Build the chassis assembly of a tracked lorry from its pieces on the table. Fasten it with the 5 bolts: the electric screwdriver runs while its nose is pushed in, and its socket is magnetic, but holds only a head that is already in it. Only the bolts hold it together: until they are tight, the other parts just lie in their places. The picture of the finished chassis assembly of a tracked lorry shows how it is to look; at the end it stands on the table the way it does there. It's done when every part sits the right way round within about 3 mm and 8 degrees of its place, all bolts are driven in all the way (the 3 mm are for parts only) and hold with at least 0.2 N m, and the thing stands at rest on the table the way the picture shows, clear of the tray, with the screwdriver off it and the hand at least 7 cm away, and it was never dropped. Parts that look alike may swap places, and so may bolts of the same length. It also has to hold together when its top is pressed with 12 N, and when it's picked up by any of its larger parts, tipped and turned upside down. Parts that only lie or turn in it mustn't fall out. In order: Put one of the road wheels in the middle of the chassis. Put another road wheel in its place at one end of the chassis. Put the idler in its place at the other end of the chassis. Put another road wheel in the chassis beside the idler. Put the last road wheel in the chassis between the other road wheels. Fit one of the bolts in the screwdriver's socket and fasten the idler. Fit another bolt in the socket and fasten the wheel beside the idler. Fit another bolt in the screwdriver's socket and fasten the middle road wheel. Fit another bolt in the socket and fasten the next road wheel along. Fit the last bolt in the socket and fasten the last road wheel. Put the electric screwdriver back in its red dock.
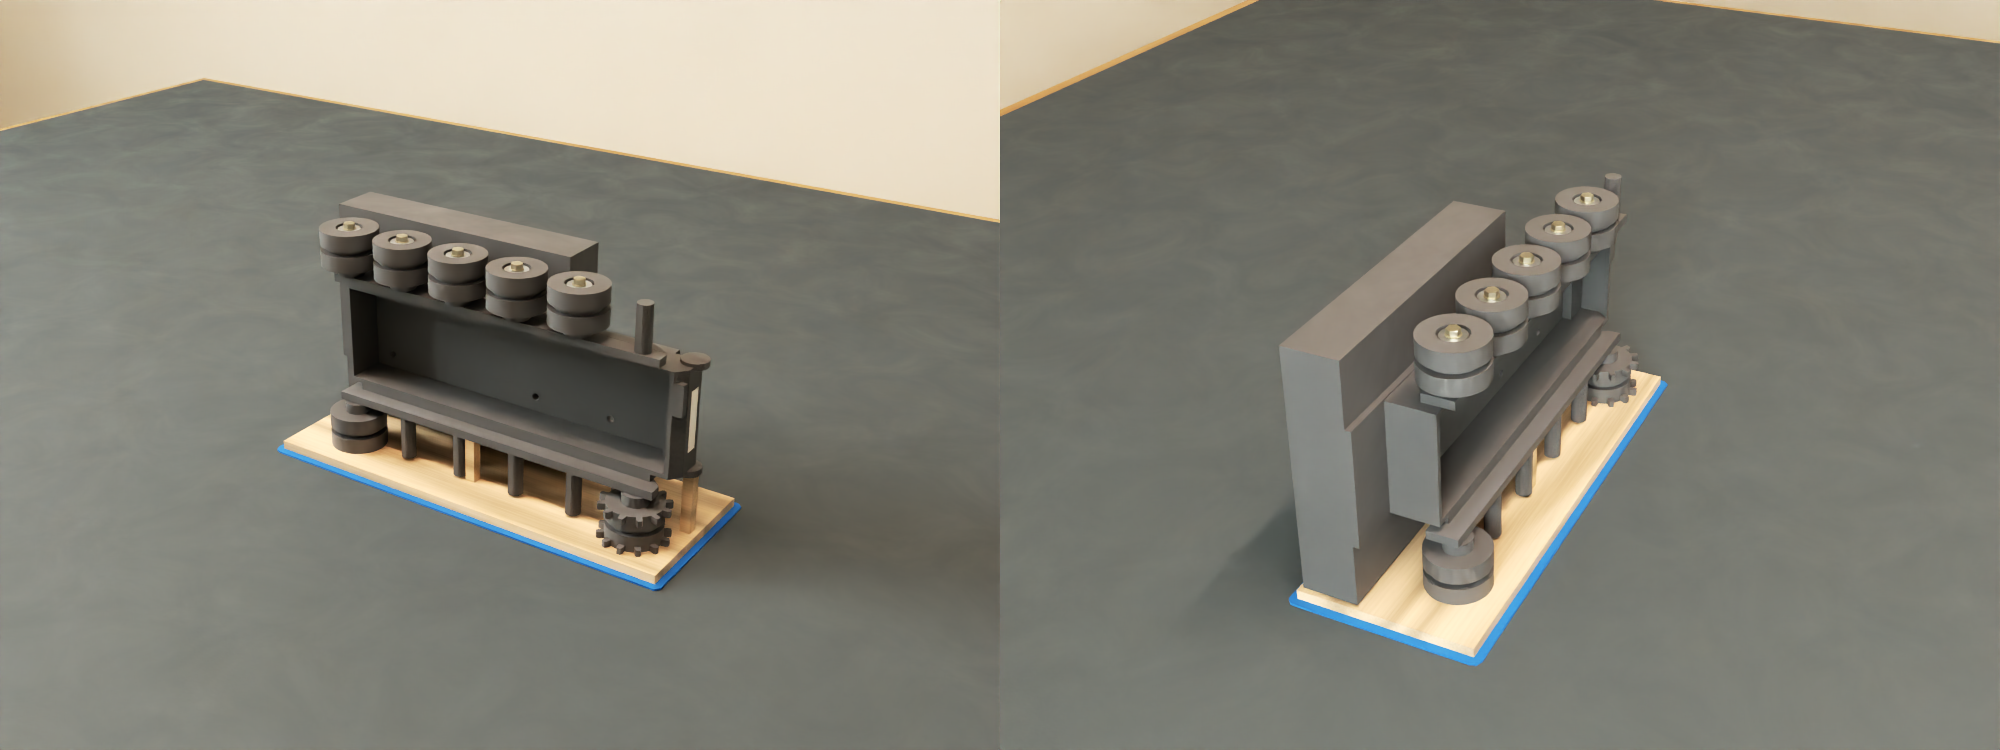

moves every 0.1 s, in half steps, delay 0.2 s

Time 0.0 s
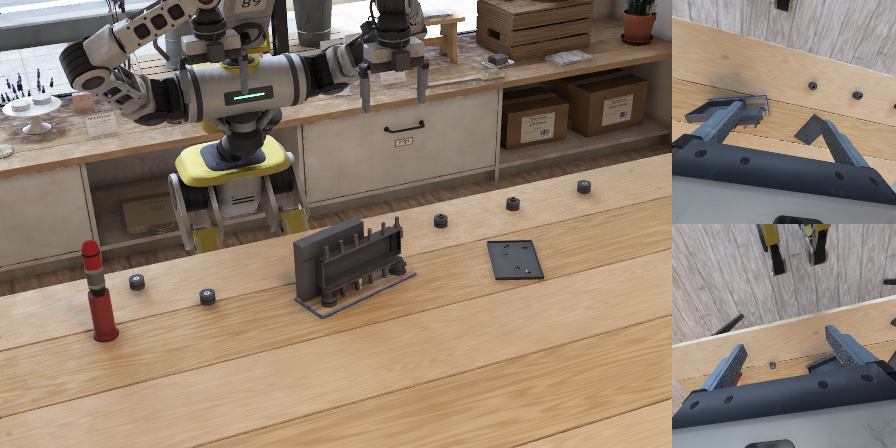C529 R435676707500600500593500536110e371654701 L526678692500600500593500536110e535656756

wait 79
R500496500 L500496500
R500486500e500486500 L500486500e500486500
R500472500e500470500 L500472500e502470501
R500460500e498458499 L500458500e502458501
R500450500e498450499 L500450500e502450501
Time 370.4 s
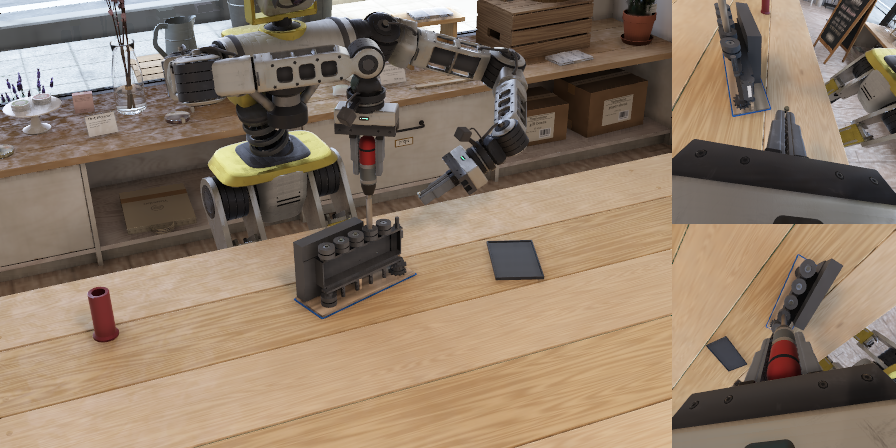C529 R511691642500600499402500522031e440641637 L539725679417553482479500598002e591685759

hold
hold
hold
hold
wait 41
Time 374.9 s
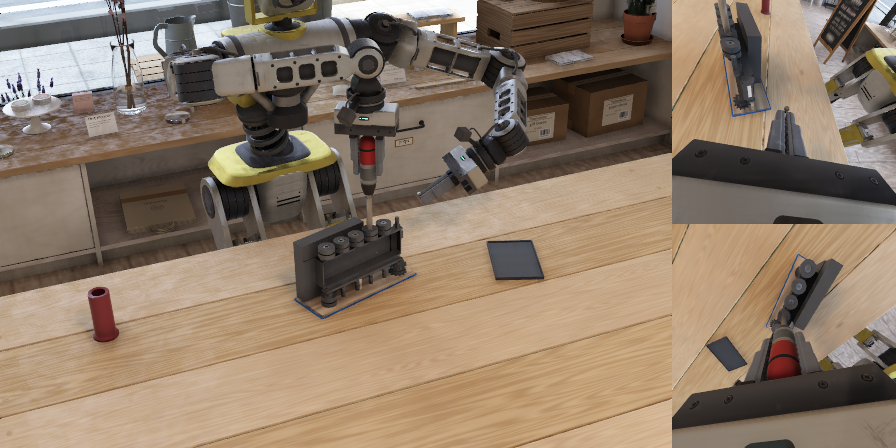C529 R511691642500600499402500522031e440641636 L539725679417553482479500598002e591685759

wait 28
R502508501
R502504501
R502494501503498499500
R502482501501494498500
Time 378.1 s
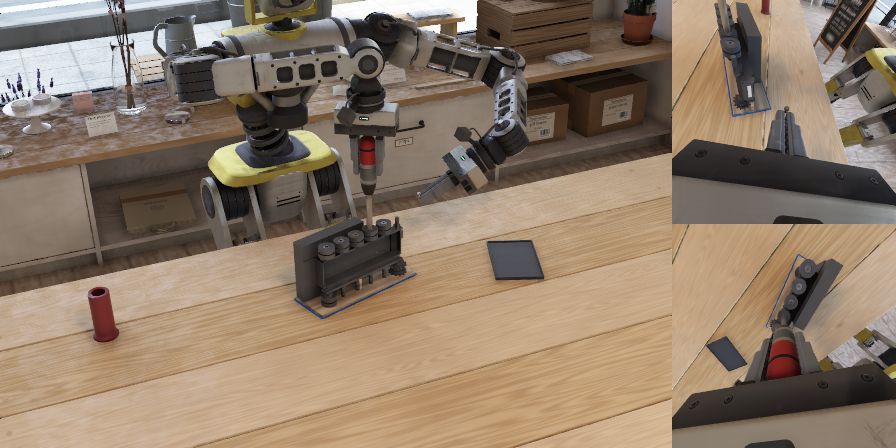C529 R511691642500600499402500522031e440641637 L539725679417553482479500598002e591685759

R505468508501480498500
R512446518501458498500
R521448530500434500500
R531458544499414502500
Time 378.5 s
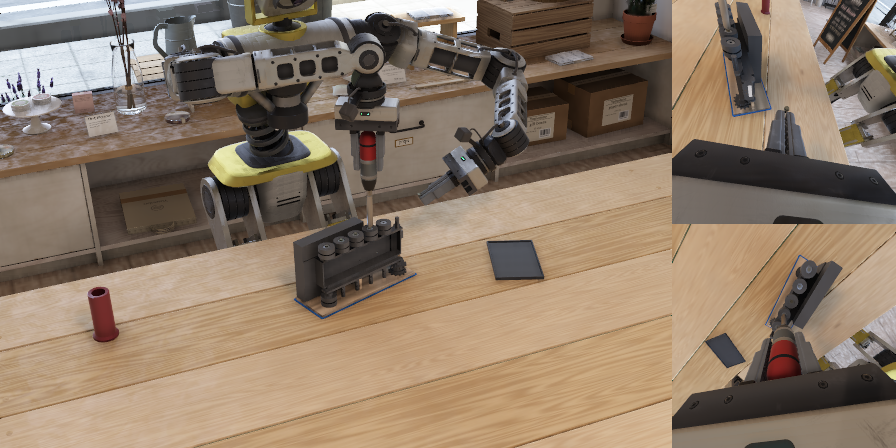C529 R512687642501600500401500515031e440640637 L539725679417553483479500598002e592685759

R537470553500404500500
R542478561500402500500
R542486563500402500500
R542492563500402500500
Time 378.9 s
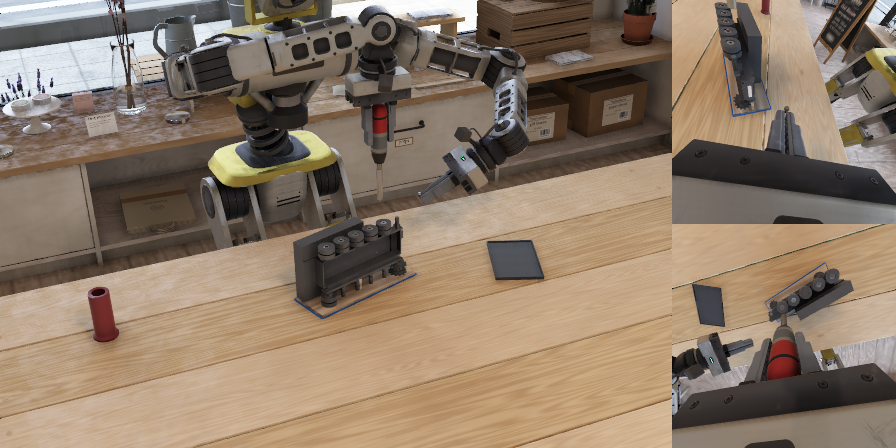C529 R519678653500600501414500449031e451637642 L539725679417553483479500598002e592685759

R542498563501402498500
R543502562501402498500
R543512559500402500500e545492537
R538524556500404500500
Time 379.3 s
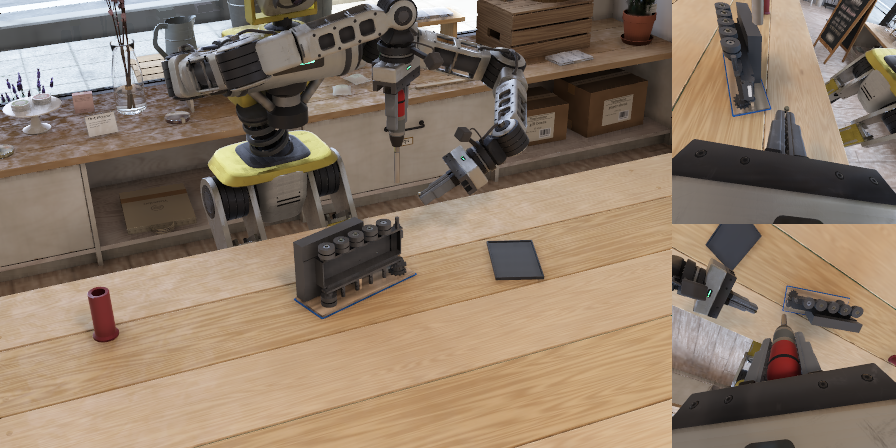C529 R528677666500600501470500405031e462638648 L539725679417553483479500598002e592685759

R530532546501416498500
R519536529503434499500
R510530514500458500500
R504520505500482500500
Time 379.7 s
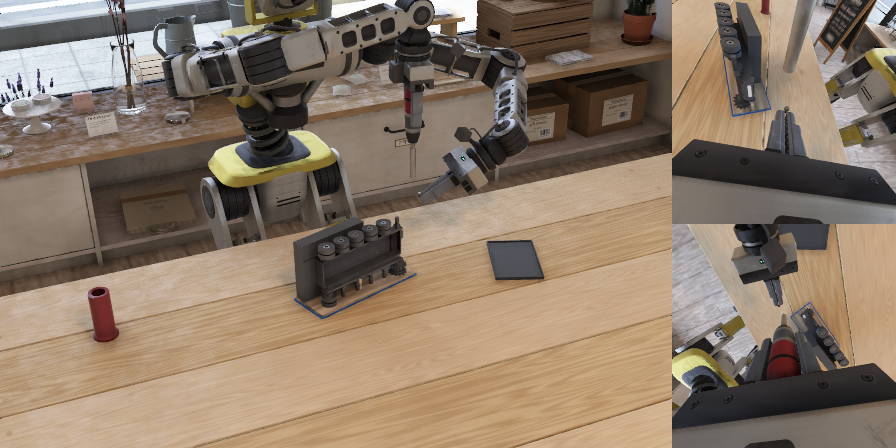C529 R535681676499600500529501404031e468639653 L539725679417553483479500598002e592685759

R502510501
hold
R500498500500500500500
hold
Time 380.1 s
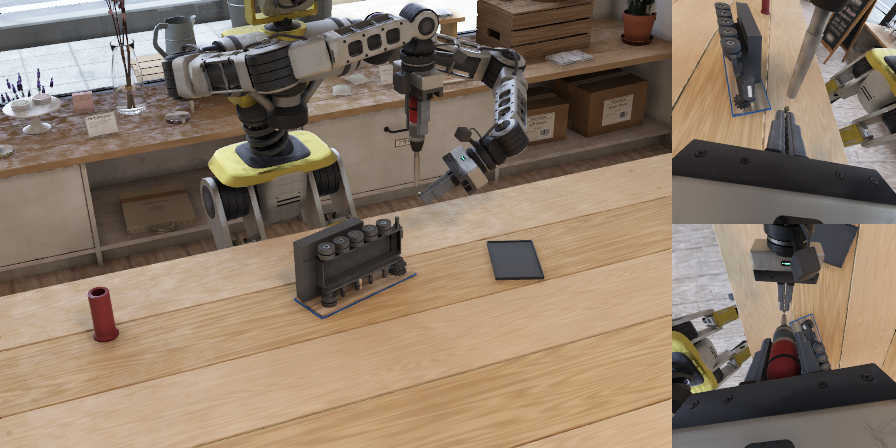C529 R537686678499600501546501411031e470642653 L539725679417553483479500598002e592685759

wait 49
R500502500
R502506501
R504510501
R506514502
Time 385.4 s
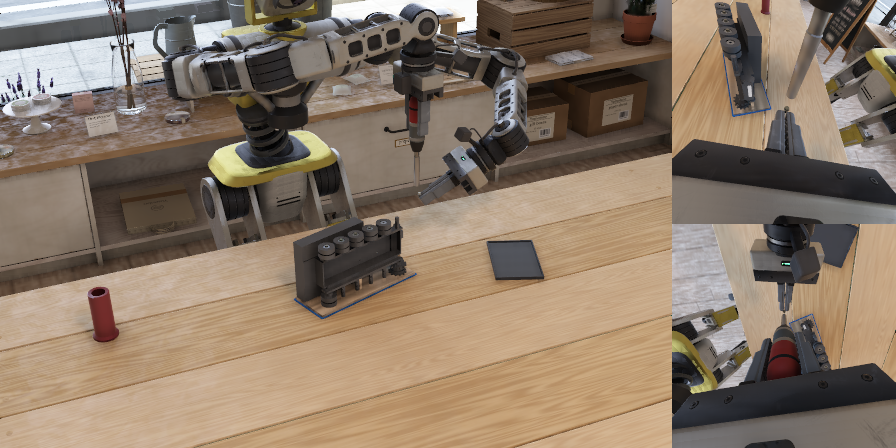C529 R537687678499600501547501411031e470643653 L539725679417553483479500598002e592685759

R506516502
R504514501
R503510499
R500504500
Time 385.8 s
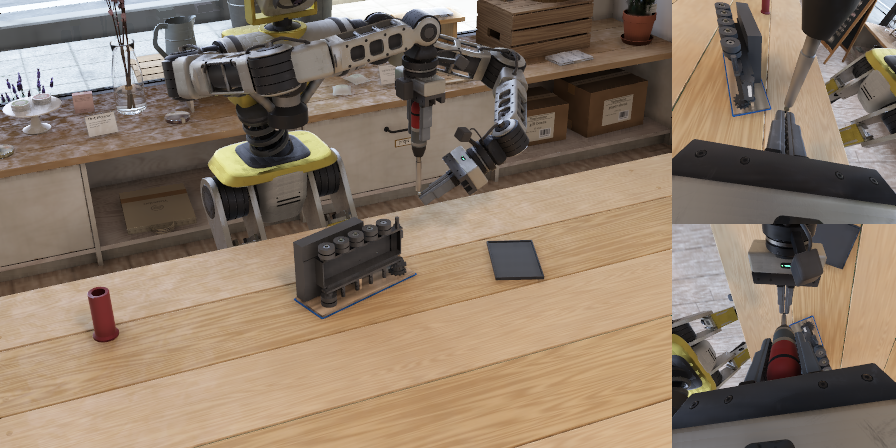C529 R538690678499600501547501411031e471644653 L539725679417553483479500598002e592685759

R500502500500510500500 L500498500
R500500500500530500500
R500500500499554502500
R500500500499576502500
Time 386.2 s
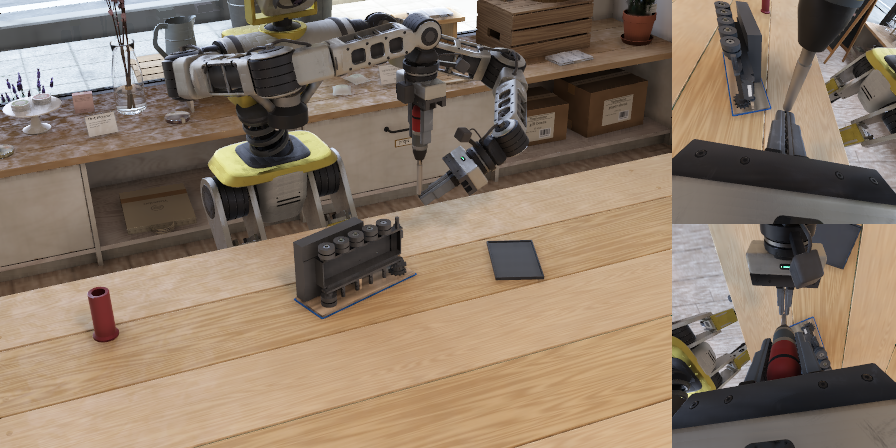C529 R538691678499600501544501410031e471645653 L539725679417553483479500598001e592685759

R500500500499590502500
R500500500499594502500
R500500500499594502500
R502500501499594502500
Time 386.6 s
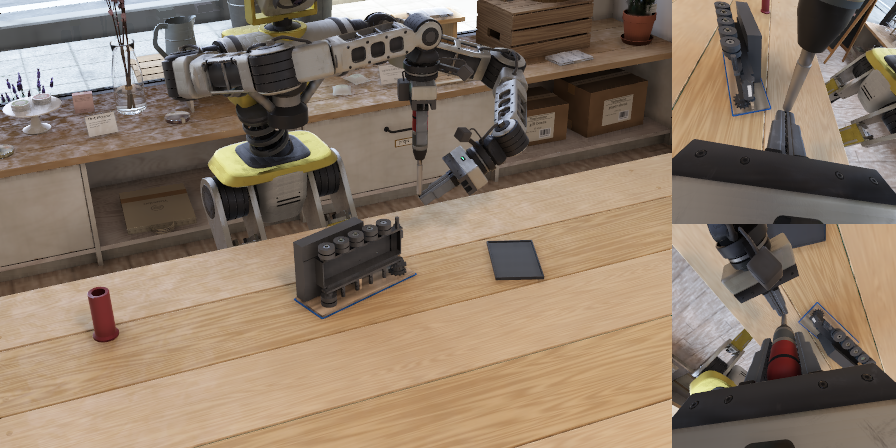C529 R538691678499600501485501401031e471642654 L539725679417553483479500598001e592685759

R503498499498594503500
R500498500498594503500
R500498500499590502500
R500498500499580502500
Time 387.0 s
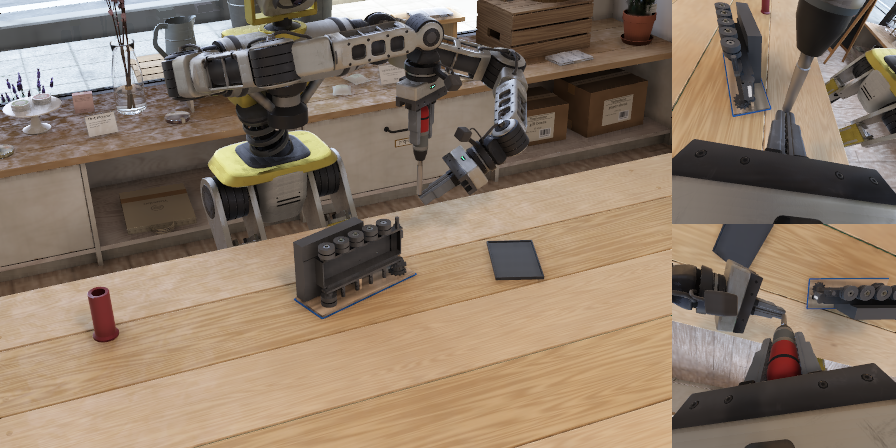C529 R539691678498600501425499434031e471640655 L539725679417553483479500598001e592685759

R500500500499564502500
R500500500499532502500
R500498500500504500500
hold
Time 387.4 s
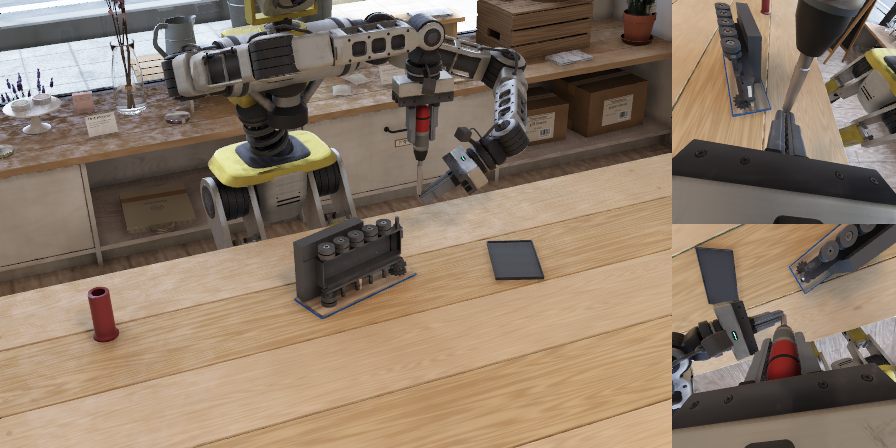C529 R539691678498600501402498481031e471638656 L539725679417553483480500598002e592685759

R500496500
hold
hold
hold
hold
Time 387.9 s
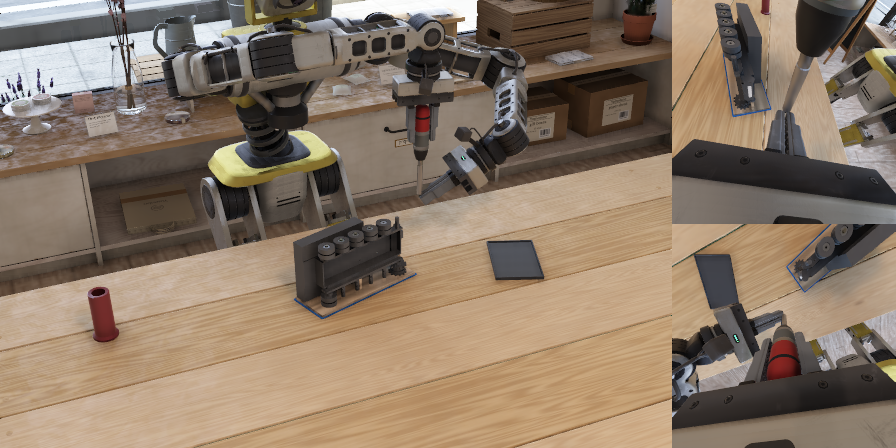C529 R539691678498600501402498480031e471638656 L539725679417552483479500598002e592685759

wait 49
L500502500500500500514
L500502500500500500507
hold
hold
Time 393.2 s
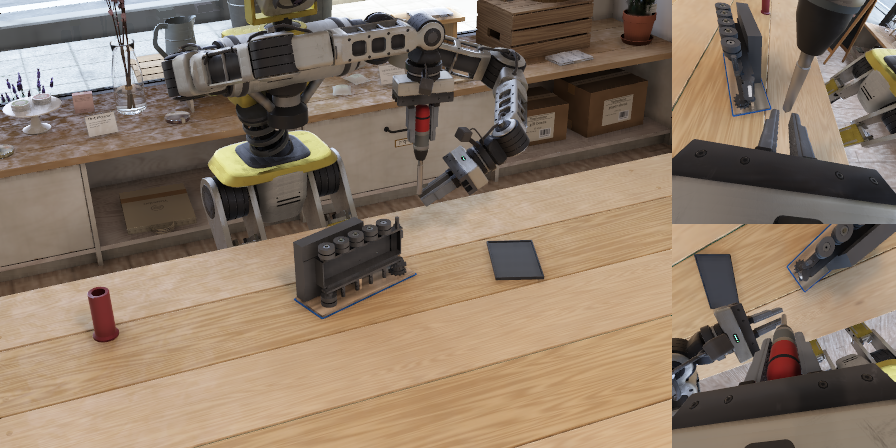C529 R539691678498600501402498480031e471638656 L539725679417552483479500598007e591685759

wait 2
R498494499 L500498500
R497482498 L504498501
R494468491 L516492505
R483452475 L536484511
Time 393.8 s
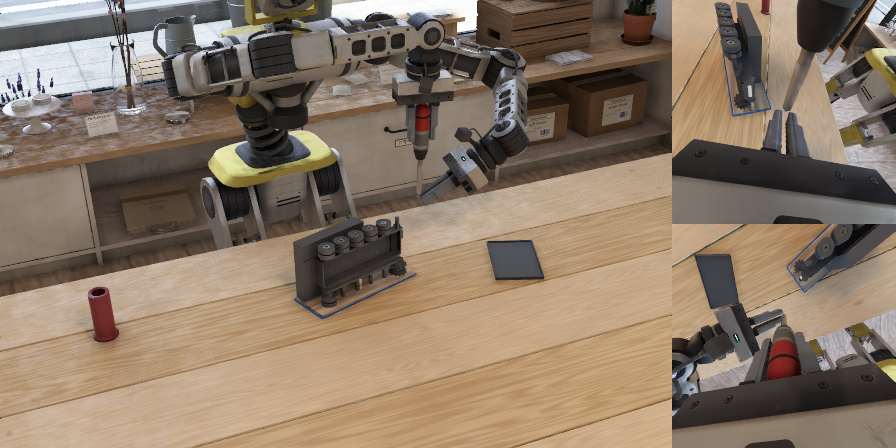C529 R538689678497600502402498480031e471638656 L539725679417552483479500598007e592685760

R470446454498500499500 L556478520
R456454433 L575480532
R447468420 L585488541
R444488413501500498500 L589498546
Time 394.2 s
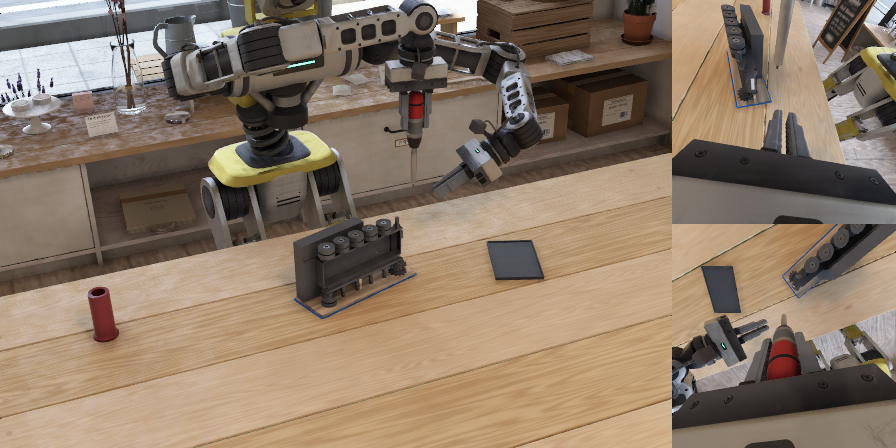C529 R532680669498600501402498480031e464633652 L551721683417552482479500598007e592681764

R445508416499500497500 L580502545
R452528428 L559504534
R464536445 L536502521
R482538469 L518502509
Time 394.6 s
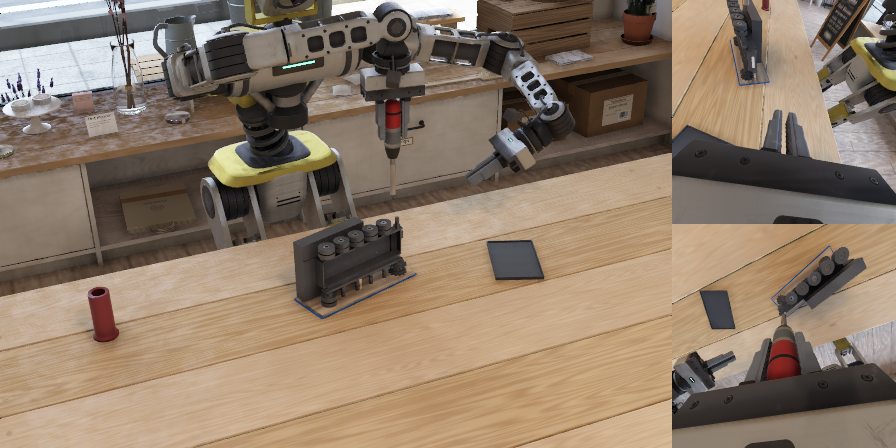C529 R522680653500600501402500480031e453634644 L566721691417552482479500598007e592678769

R492530487
R497520498
R500510500
R500506500
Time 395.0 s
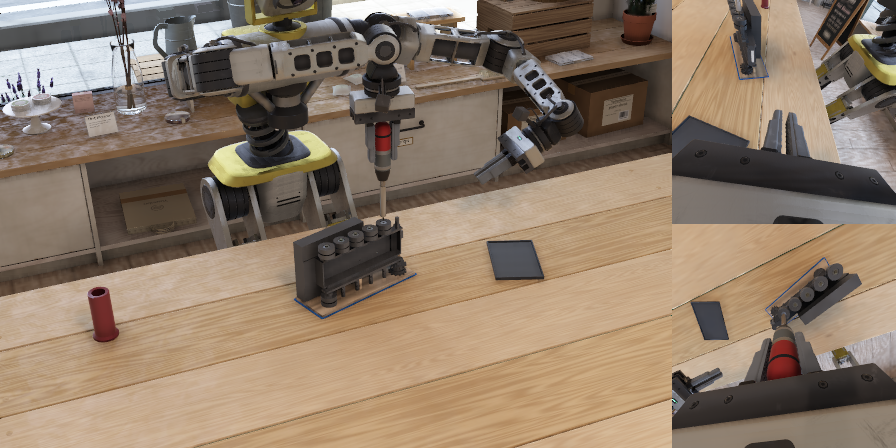C529 R518688647500600501402500480031e447639640 L570721693417552482479500598007e592678770

R500504500
hold
hold
hold
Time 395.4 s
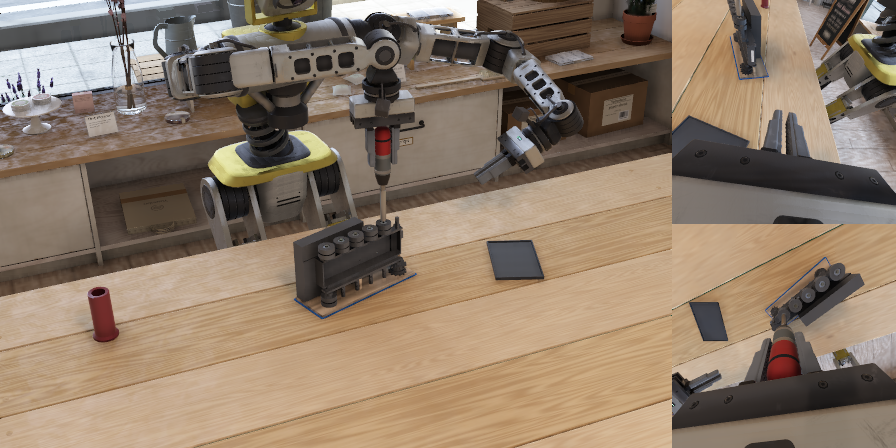C529 R518689647500600501402500480031e447639640 L570721693417552482479500598007e592678770

hold
hold
hold
hold
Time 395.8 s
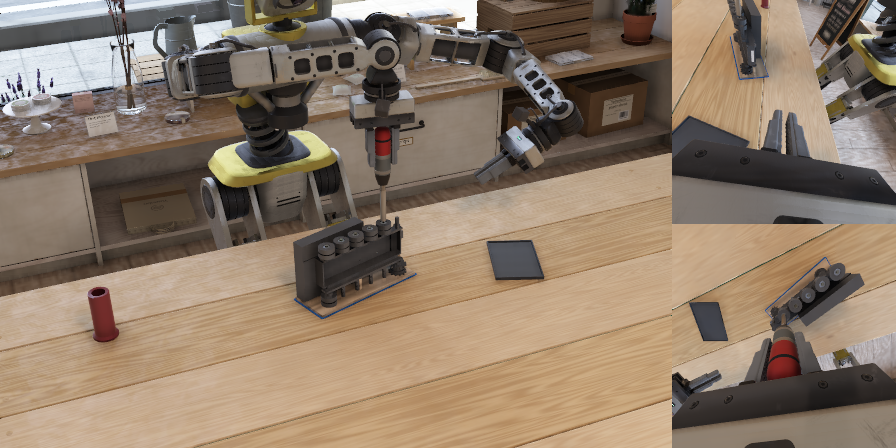C529 R518689647500600501402500480031e447639640 L570721693417552482479500598007e592678770

hold
hold
hold
hold
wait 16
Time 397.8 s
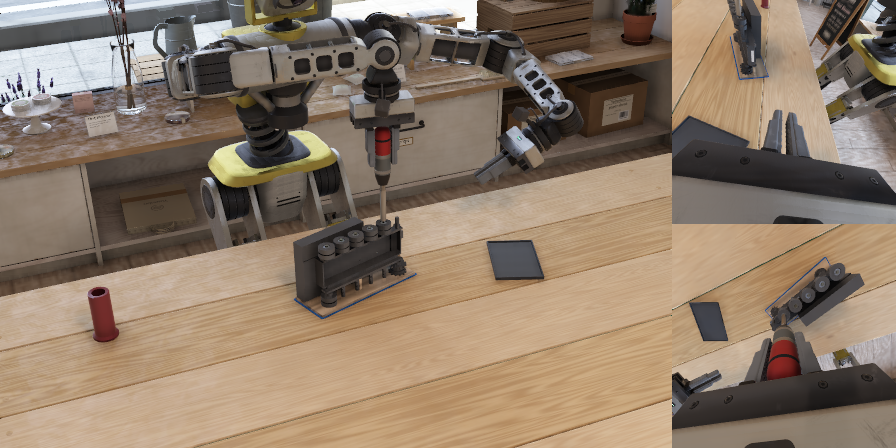C529 R518689647500600501402500480031e447639640 L570721693417552482479500598007e592678770

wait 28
R499502502
R499504502
R500508500
R500512500
R500516500
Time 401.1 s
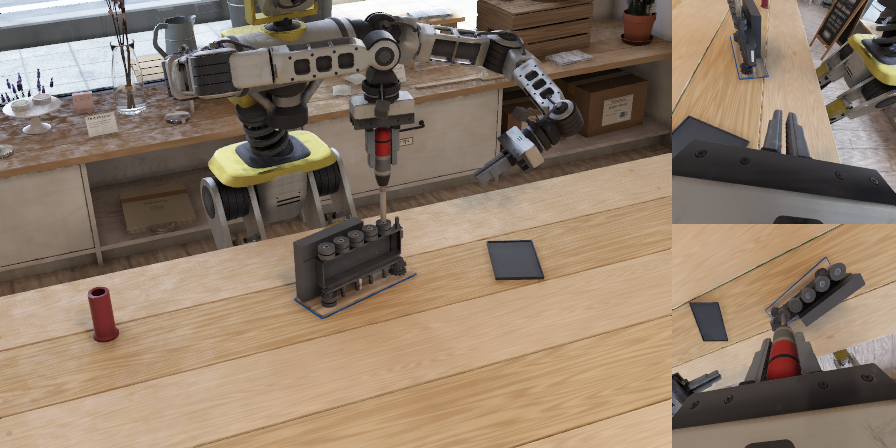C529 R518689647500600500402500480031e447639639 L570721693417552482479500598007e592678770

R498516499
R498514499
R498514499
hold
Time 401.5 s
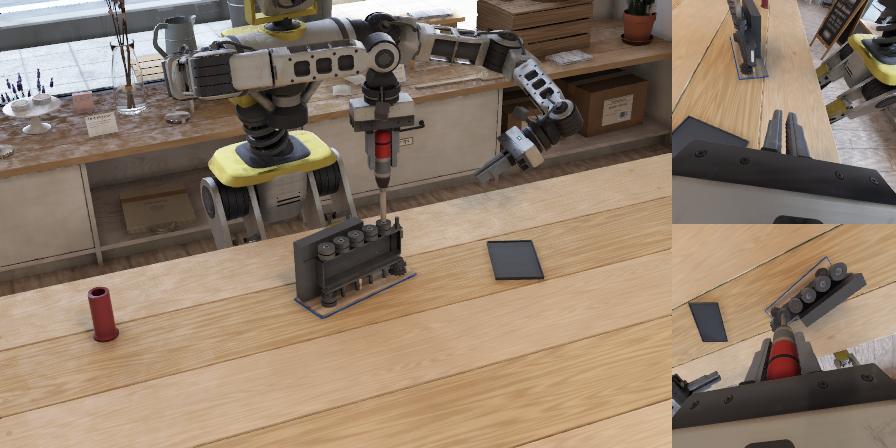C529 R518690647500600500402500480031e447640639 L570721693417552482479500598007e592678770

R500514500
R500516500
hold
L500500500
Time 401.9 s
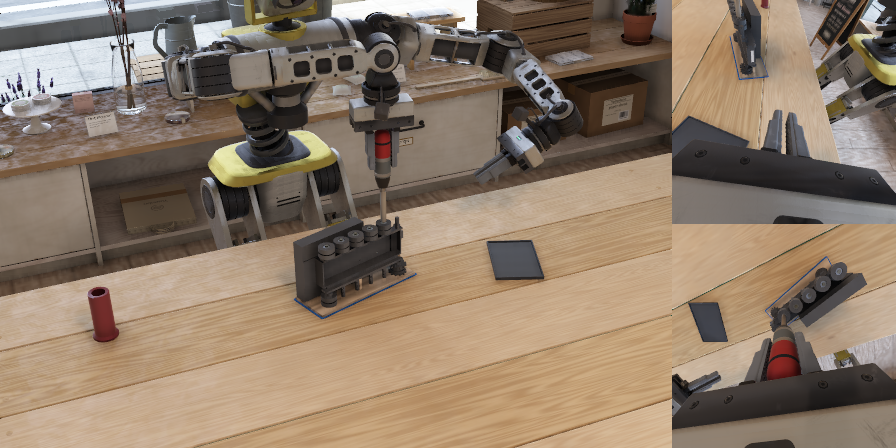C529 R518690647500600500402500480031e447640639 L570721693417552482479500598007e592678770

hold
R498516499
hold
hold
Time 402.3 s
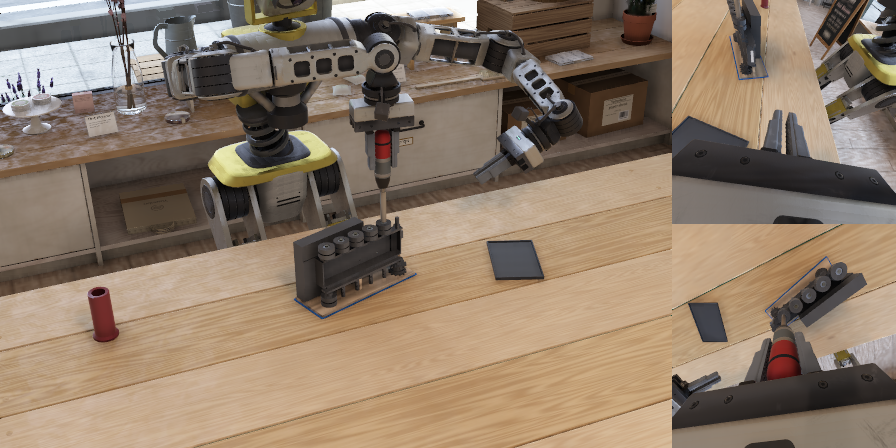C529 R518691647500600500402500480031e447640639 L569721693417552482479500598007e592678770

R500516500
hold
hold
hold
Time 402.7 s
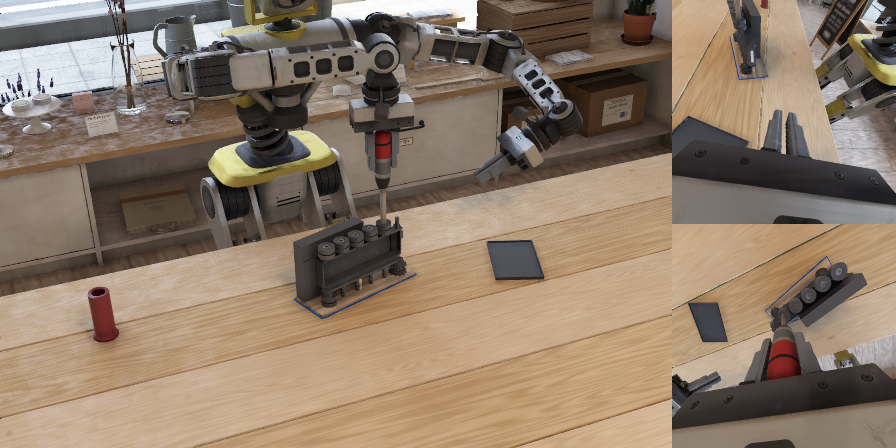C529 R518691647500600500402500480031e447640639 L569721693417552482479500598007e592678770

hold
hold
hold
hold
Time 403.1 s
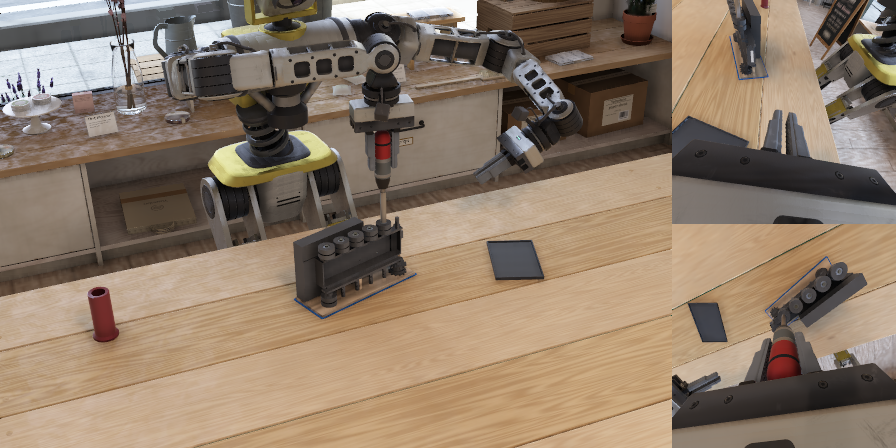C529 R518691647500600500402500480031e447640639 L569721693417552482479500598007e592678770

hold
hold
hold
hold
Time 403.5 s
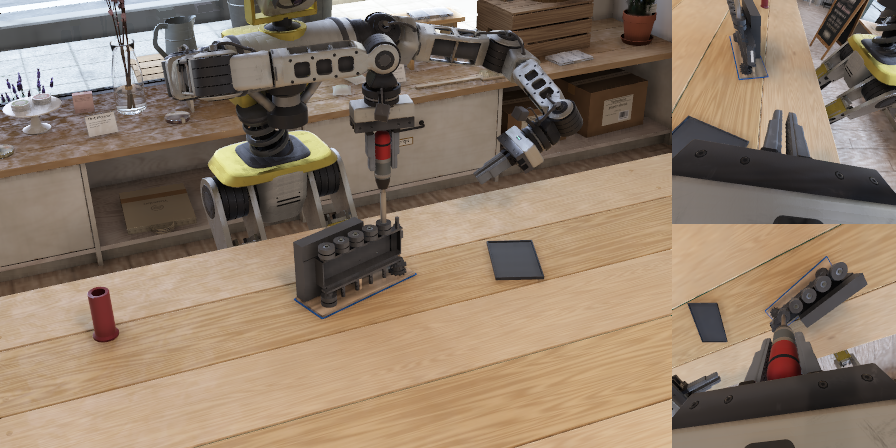C529 R518691647500600500402500480031e447640639 L569721693417552482479500598007e592678770

hold
hold
hold
hold
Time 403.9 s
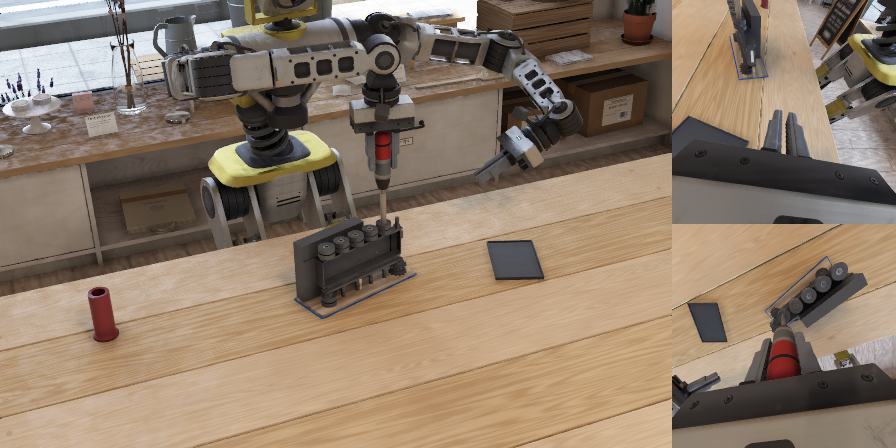C529 R518691647500600500402500480031e447640639 L569721693417552482479500598007e592678770

hold
hold
hold
hold
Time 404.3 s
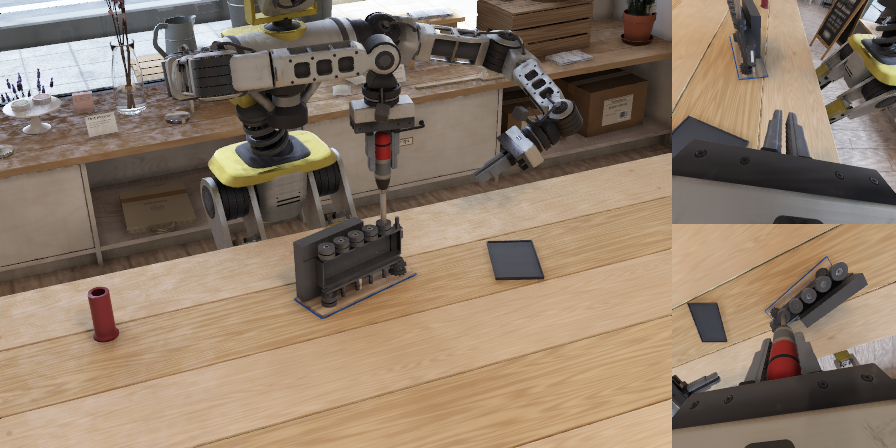C529 R518691647500600500402500480031e447640639 L569721693417552482479500598007e592678770

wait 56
R498506499
R498500499
R497488498
R491476496e491482503
R471462490
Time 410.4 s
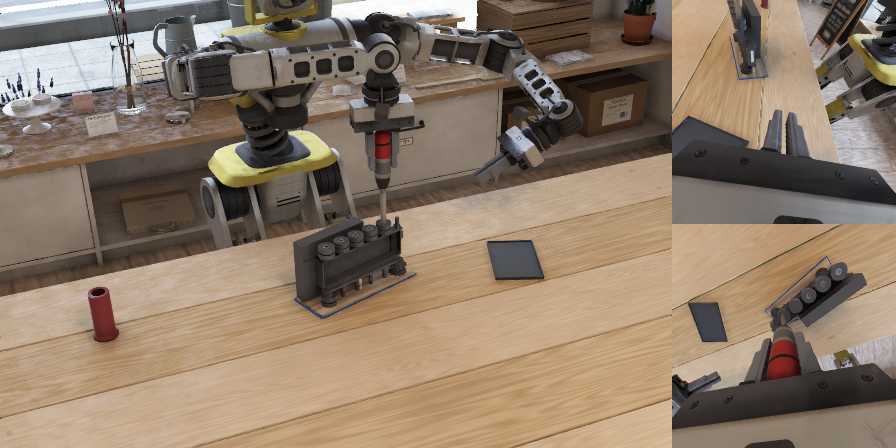C529 R518690647500600501402500480031e446640639 L570721693417552482479500598007e592678770

R448454485
R423464479
R404476471
R397486468
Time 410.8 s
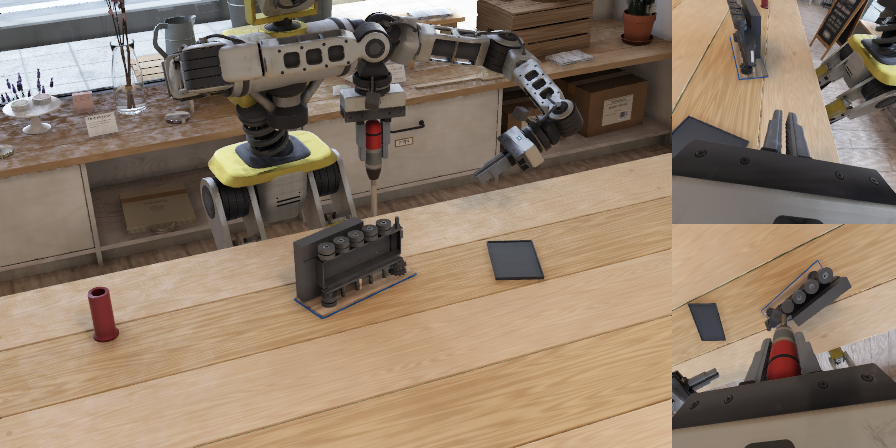C529 R512684645500600500402500480031e441636639 L570721693417552482479500598007e592678770

R397492468
R397496468
R396498465
R396500465
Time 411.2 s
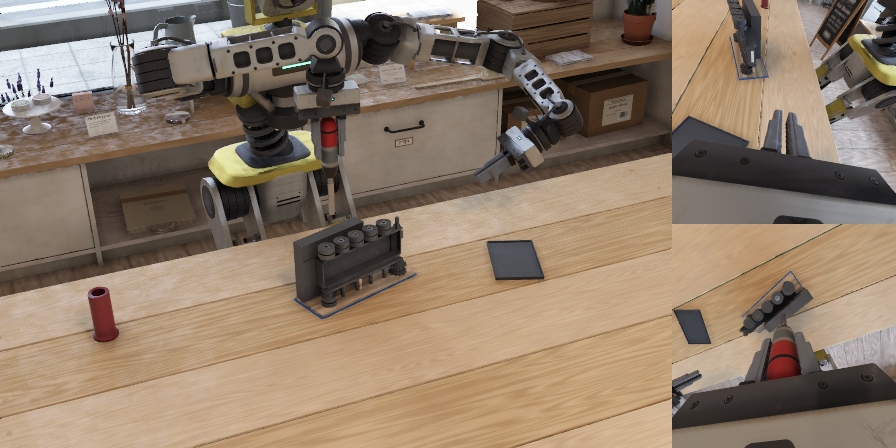C529 R491681639500600500402500480031e420637636 L570721693417552482479500598007e592678770

R395500467e401518519
R395500467
R397502468
R397506468
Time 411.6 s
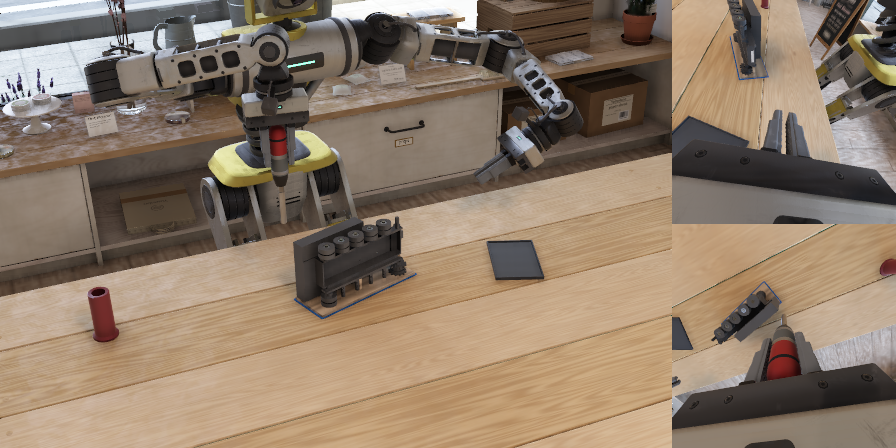C529 R466681631500600500402500480031e393642640 L570721693417552482479500598007e592677770

R397506468
R397506468
R397506468
R397506468
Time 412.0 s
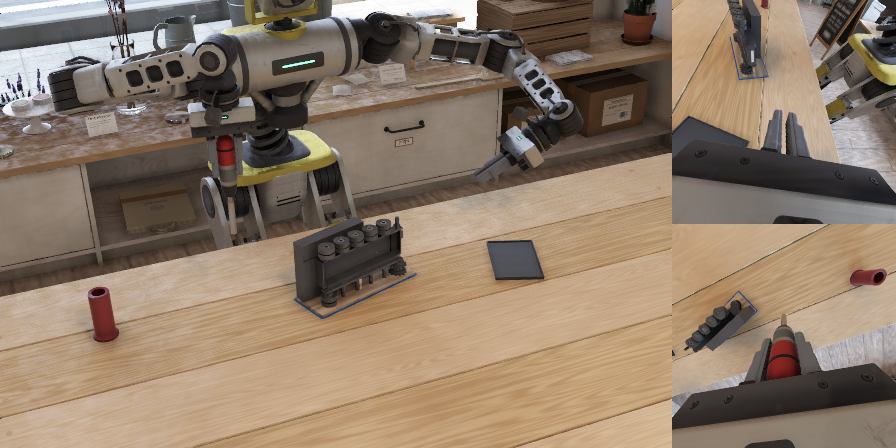C529 R443682624500600500402500480031e376649648 L570721693417552482479500598007e592677770

R398506469
R398508469
R398510469
R398514469
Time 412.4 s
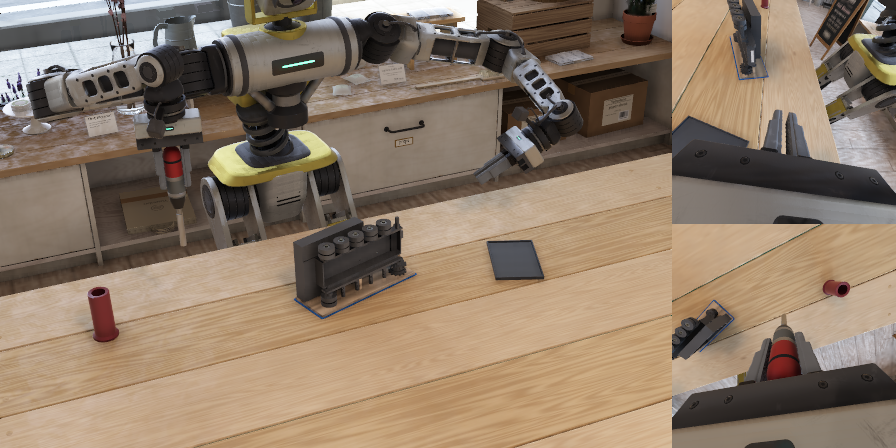C529 R421684617500600501402500480031e365655657 L570721693417552482479500598007e592677770

R400518470
R404526471
R415536473
R441552481
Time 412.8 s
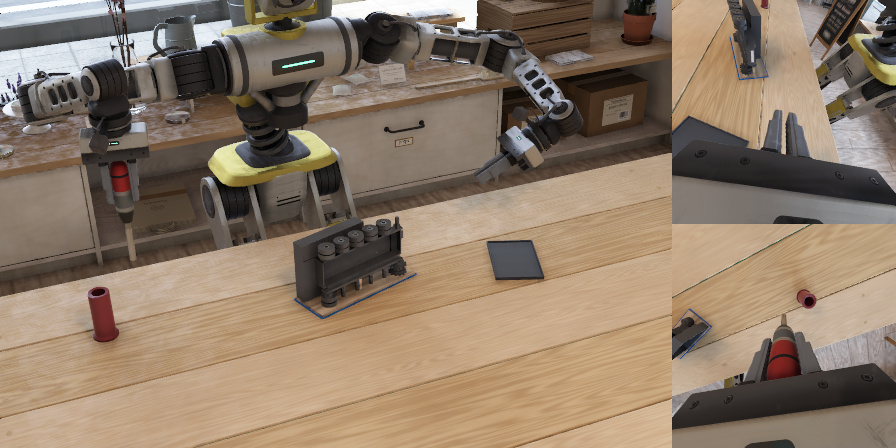C529 R399687611500600501402500480031e359659665 L570721693417552482479500598007e592677770

R465564487
R486574493
R497580498
R502578501
